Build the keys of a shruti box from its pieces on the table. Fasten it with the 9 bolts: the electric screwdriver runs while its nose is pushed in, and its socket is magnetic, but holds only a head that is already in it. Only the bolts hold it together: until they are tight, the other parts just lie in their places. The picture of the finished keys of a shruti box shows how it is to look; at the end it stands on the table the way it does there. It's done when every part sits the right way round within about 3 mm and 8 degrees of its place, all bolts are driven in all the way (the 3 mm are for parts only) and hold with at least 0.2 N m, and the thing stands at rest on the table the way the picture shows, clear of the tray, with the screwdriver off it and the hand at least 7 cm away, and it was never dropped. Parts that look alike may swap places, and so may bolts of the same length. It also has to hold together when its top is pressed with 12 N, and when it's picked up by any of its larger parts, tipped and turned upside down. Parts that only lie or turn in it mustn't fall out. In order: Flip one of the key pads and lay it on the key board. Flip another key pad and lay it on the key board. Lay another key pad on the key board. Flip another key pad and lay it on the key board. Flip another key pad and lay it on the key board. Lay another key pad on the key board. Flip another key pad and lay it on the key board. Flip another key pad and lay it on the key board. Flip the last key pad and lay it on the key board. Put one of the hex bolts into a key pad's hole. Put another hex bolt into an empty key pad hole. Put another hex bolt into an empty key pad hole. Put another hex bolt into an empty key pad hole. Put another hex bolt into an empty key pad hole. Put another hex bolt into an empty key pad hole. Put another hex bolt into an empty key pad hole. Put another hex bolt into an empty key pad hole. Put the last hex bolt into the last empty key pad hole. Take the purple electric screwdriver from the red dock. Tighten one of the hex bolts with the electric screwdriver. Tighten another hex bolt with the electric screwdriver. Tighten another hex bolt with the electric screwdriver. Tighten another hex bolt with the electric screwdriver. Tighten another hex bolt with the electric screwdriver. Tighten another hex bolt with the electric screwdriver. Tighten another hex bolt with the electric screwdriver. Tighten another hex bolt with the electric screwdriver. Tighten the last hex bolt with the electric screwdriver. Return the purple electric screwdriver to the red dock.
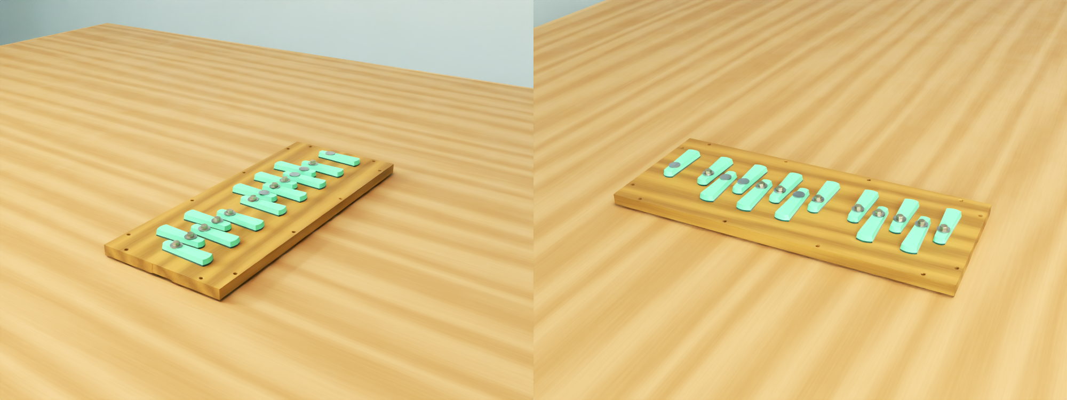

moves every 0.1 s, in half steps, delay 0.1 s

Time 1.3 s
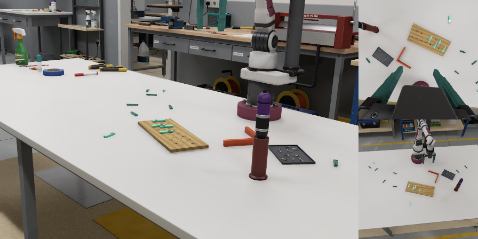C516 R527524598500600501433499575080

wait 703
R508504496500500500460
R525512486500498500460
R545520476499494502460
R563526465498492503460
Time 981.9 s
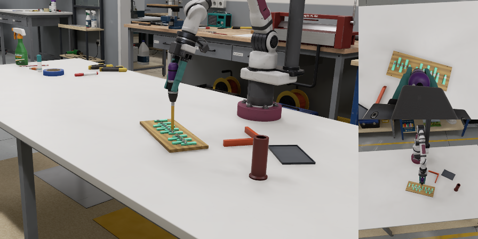C516 R497571591471594483447499585032

hold
hold
hold
hold
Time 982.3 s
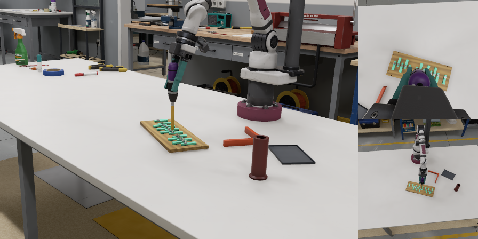C516 R497571591471594483447499585032

hold
hold
hold
hold
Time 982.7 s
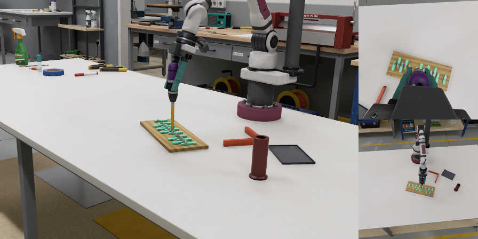C516 R497571591471594483447499585032

hold
hold
hold
hold
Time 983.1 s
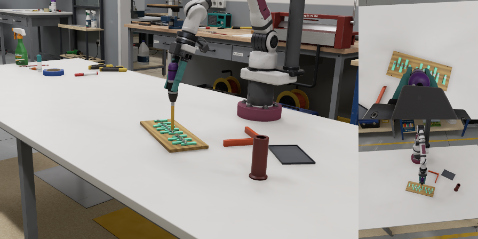C516 R497571591471594483447499585032

hold
hold
hold
hold
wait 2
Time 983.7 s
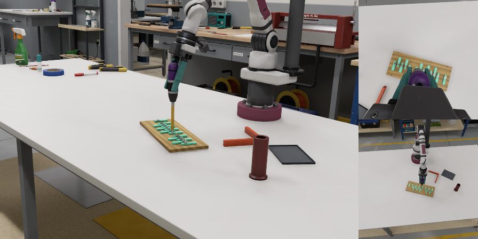C516 R497571591471594483447499585032

hold
hold
hold
hold
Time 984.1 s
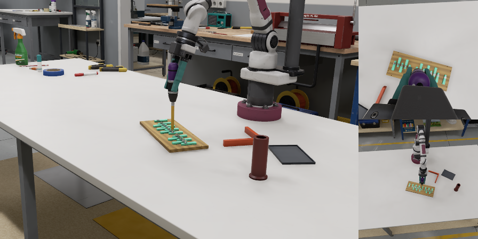C516 R497571591471594483447499585032

hold
R500498500
R502494501
R499494502
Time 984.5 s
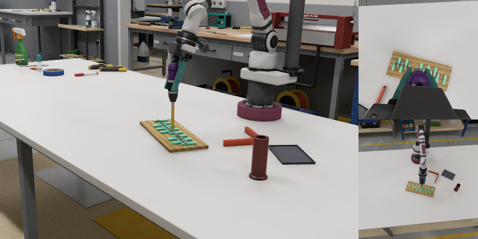C516 R497571591471594483447499585032

R496494505
R495496506
R494496505
R494498505
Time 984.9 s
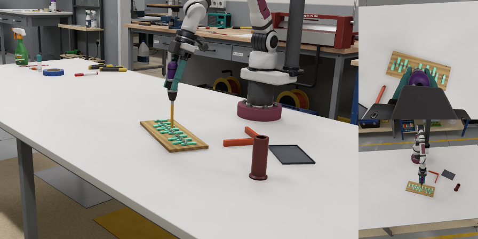C516 R497570592471594483447500585032

hold
hold
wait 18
R501498498
R502498494
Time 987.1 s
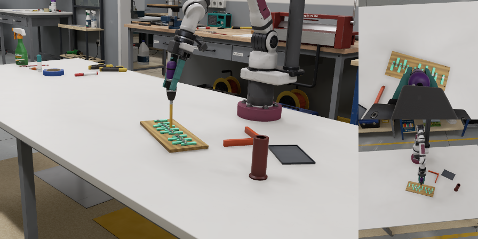C516 R496570593471594483447499585032

R504498491
R507498490
R506500492
R505500494
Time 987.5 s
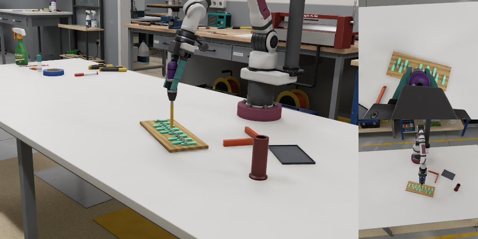C516 R497570591471594483447499585032

R502500494
R501500498
hold
hold
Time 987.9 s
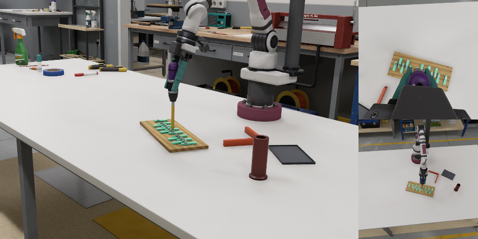C516 R497571590471594483447499585032

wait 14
R503498500
hold
hold
hold
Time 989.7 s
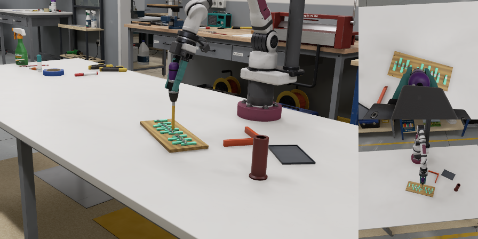C516 R498570590471594483447500585032

hold
hold
hold
hold
hold
hold
hold
hold
hold
hold
hold
hold
R498500499
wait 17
R498500499
R498502499
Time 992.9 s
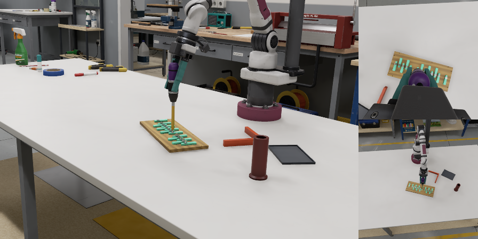C516 R498571590471594483447500585032

hold
R500500500
hold
R500500500499500502500
hold
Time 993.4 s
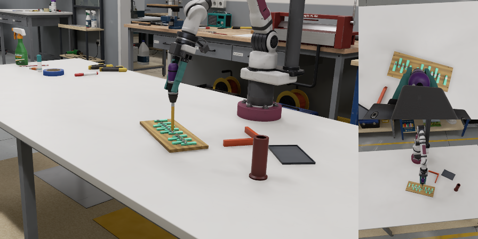C516 R497571590471594483447499585032

hold
hold
hold
hold
hold
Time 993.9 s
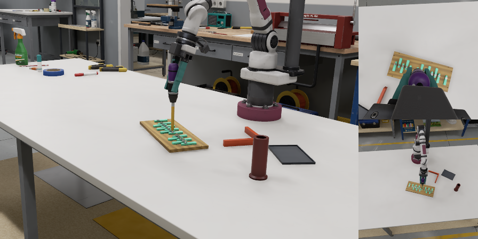C516 R497571590471594483447499585032

hold
hold
hold
hold
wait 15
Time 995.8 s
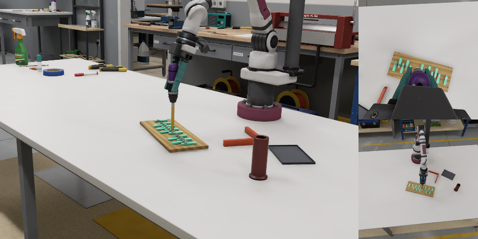C516 R497571590471594483447499585032

hold
hold
hold
hold
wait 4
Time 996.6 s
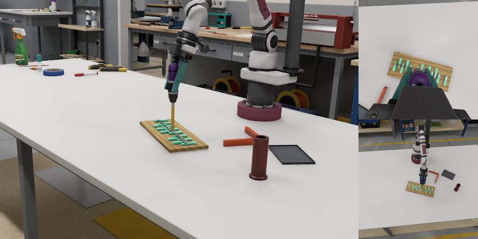C516 R497571590471594483447499585032

hold
hold
hold
hold
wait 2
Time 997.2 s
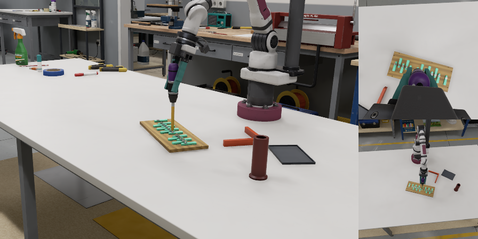C516 R497571590471594483447499585032

hold
hold
hold
hold
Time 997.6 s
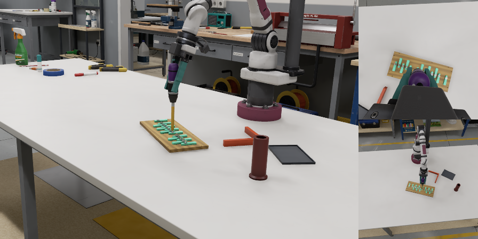C516 R497571590471594483447499585032

hold
hold
hold
hold
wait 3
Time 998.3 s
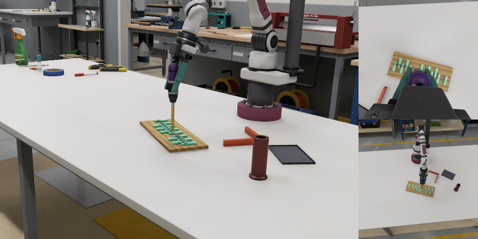C516 R497571590471594483447499585032

hold
hold
hold
hold
hold
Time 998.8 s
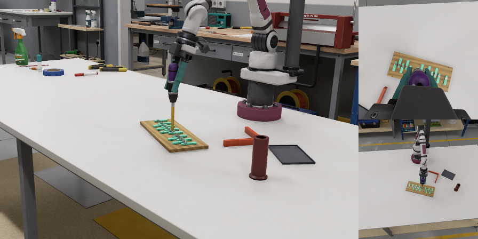C516 R497571590471594483447499585032

hold
hold
hold
R497500500
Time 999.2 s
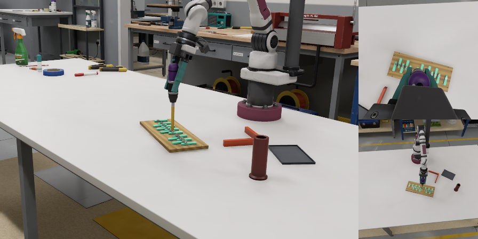C516 R497571590471594483447499585032

R497498500
R499498502
hold
hold
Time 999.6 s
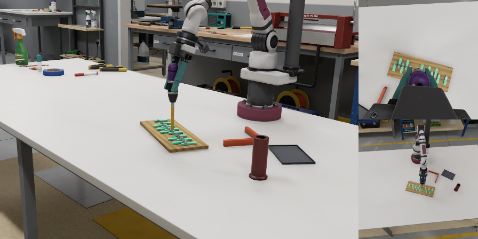C516 R497571590471594482447500585032

R502500501
hold
R500502500
hold
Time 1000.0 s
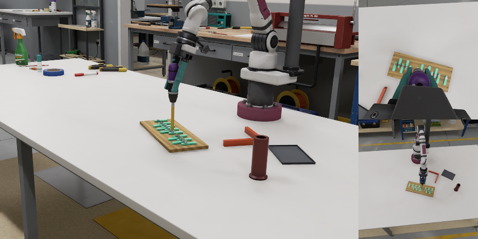C516 R497571590471594482447500585032

hold
hold
hold
hold
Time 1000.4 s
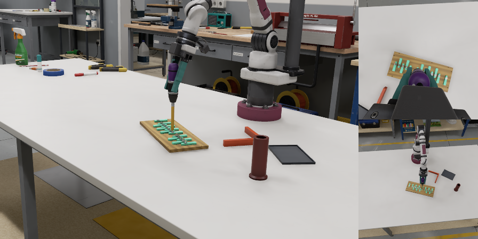C516 R497571590471594482447500585032

hold
hold
hold
hold
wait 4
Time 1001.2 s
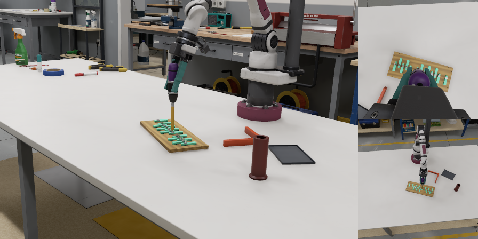C516 R497571590471594482447500585032

hold
hold
hold
hold
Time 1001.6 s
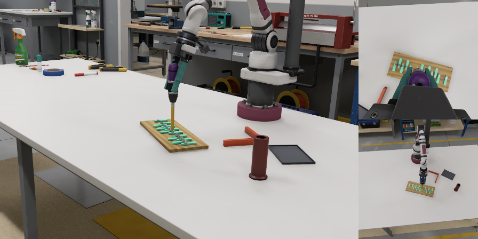C516 R497571590471594482447500585032

hold
hold
hold
hold
hold
